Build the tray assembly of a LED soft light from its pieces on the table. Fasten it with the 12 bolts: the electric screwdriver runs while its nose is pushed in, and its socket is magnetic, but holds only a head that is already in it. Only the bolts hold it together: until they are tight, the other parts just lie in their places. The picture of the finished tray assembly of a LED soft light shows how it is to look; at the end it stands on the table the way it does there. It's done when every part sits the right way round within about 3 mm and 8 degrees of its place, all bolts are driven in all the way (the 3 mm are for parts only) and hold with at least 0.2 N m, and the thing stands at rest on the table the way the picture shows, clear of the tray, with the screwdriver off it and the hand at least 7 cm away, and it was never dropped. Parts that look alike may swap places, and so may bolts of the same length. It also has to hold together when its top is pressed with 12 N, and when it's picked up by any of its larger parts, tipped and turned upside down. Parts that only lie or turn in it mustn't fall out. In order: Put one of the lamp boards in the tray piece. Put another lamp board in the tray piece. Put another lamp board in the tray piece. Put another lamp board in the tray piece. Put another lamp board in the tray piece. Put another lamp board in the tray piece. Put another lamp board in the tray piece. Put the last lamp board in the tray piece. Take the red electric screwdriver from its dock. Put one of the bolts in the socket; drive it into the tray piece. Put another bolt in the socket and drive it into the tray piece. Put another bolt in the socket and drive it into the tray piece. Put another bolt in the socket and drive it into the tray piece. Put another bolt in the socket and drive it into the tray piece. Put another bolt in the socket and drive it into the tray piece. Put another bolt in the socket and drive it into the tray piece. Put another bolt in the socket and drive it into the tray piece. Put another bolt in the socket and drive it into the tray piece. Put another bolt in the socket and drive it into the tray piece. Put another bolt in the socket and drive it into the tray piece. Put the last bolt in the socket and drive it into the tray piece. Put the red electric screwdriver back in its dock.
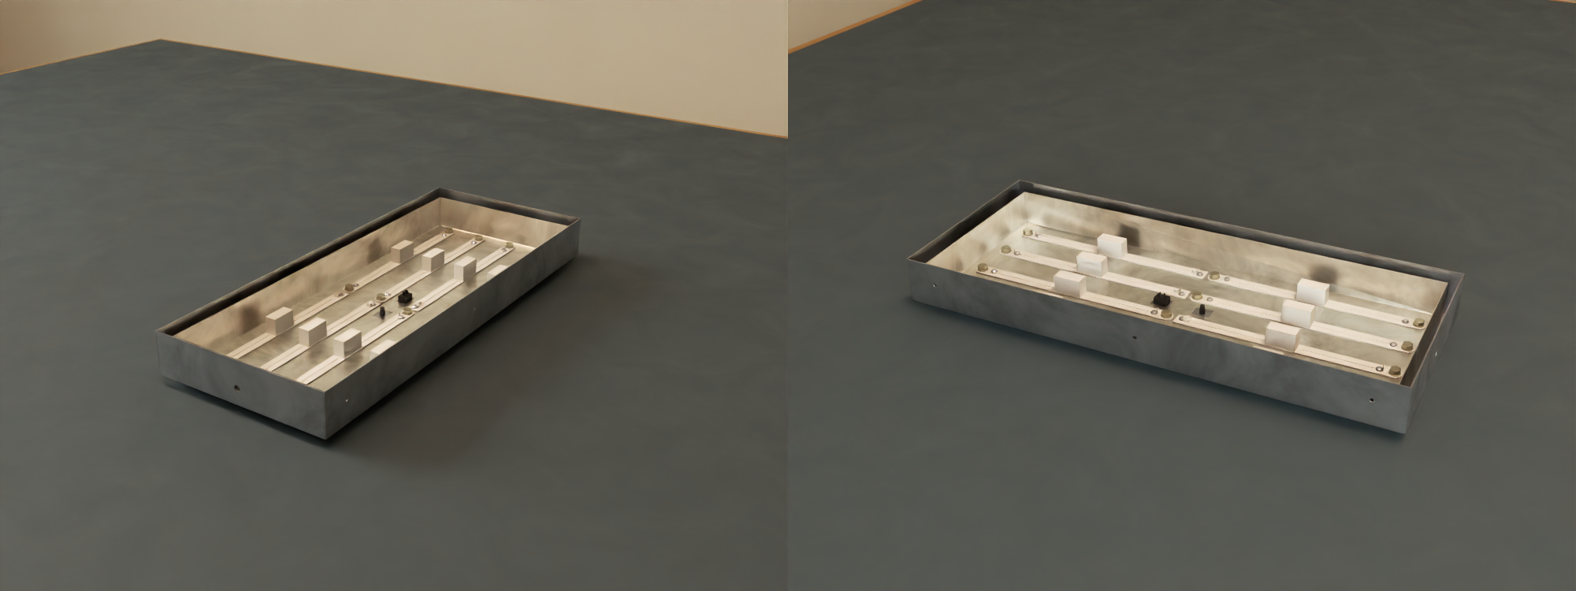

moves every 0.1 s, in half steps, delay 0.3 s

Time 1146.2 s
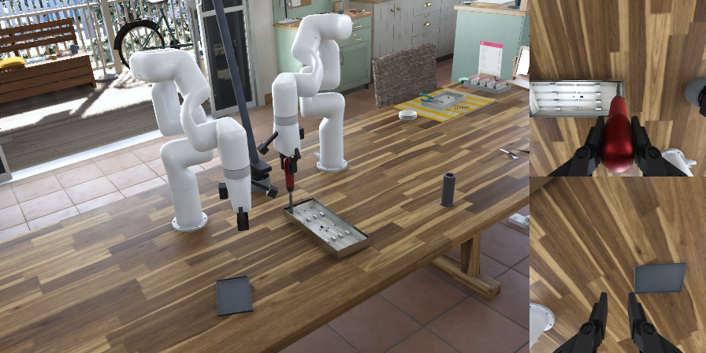C527 R471688549500600500505500400027e417588632 L508679614499600500450500587034e550587709

L498502503
L495502501
L493502500
hold
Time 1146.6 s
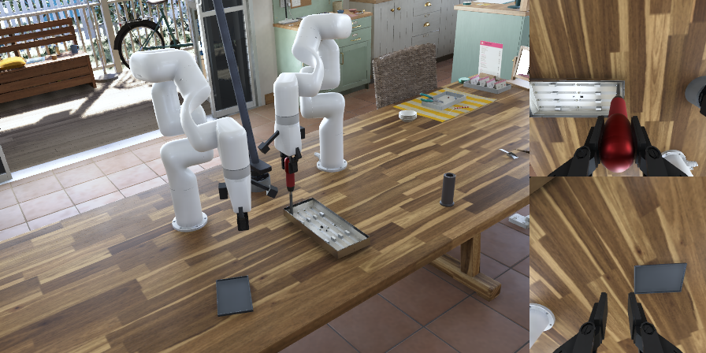C527 R471688549500600500505500400027e417588632 L509679615498600498450500587034e550587710

L501502498
L504502498
L505500499
hold
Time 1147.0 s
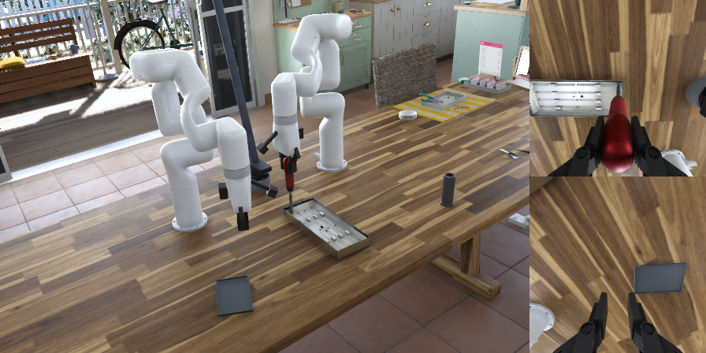C527 R471688549500600500505500400027e417588632 L508679614500600499450501587034e550587709

hold
L499502502
hold
hold
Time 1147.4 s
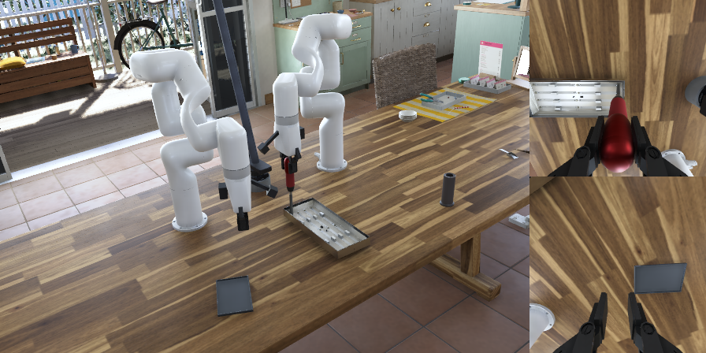C527 R471688549500600500505500400027e417588632 L509679614499600499450500587034e550587709

L499502502
hold
hold
hold
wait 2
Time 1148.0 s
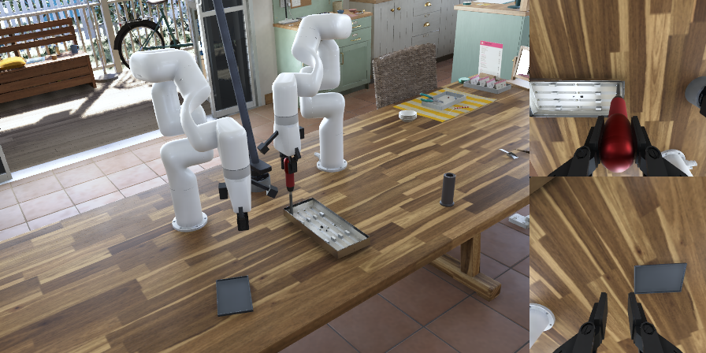C527 R471688549500600500505500400027e417588632 L508679614499600499450501587034e550587709

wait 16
L500504500
L500506500
L501508503
L501508503
L501508503
L501508503
L501510503
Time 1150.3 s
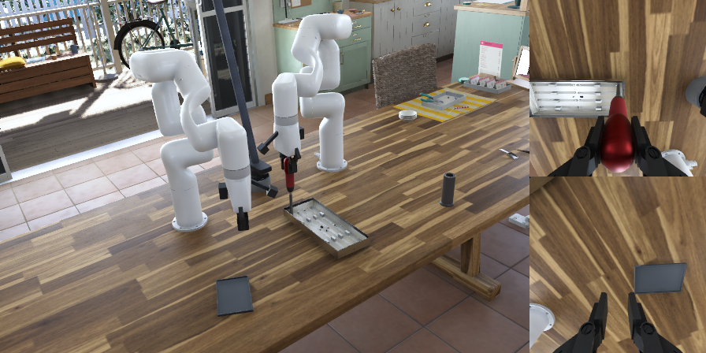C527 R471688549500600500505500400027e417588632 L508679614499600499450501587034e550587709

L501508503
hold
hold
hold
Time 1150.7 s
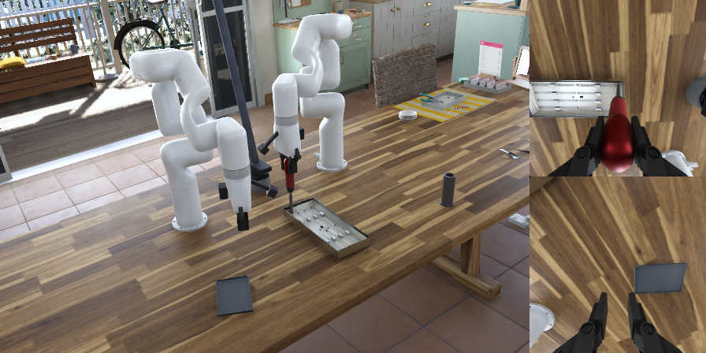C527 R471688549500600500505500400027e417588632 L508679614499600499450501587034e550587709

hold
hold
hold
L502508501
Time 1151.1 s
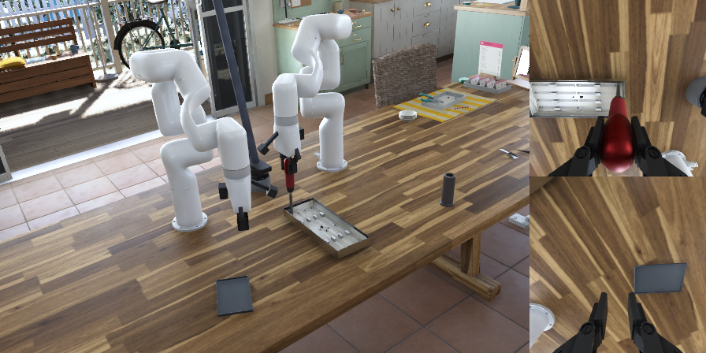C527 R471688549500600500505500400027e417588632 L508679614499600499450501587034e550587709

hold
hold
hold
hold
